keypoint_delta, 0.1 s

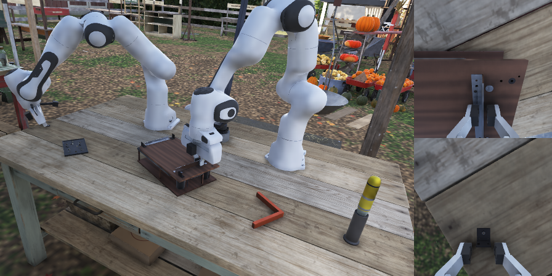R -795 625 1354, 28 94 18, 55 0 -83, 30. L 13 556 953, 1 100 0, 65 0 -76, 10. Camera 648, 3 43 90, 100 -8 0

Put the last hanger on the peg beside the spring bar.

R500503500499501499499501499 L500500500500500500500500500
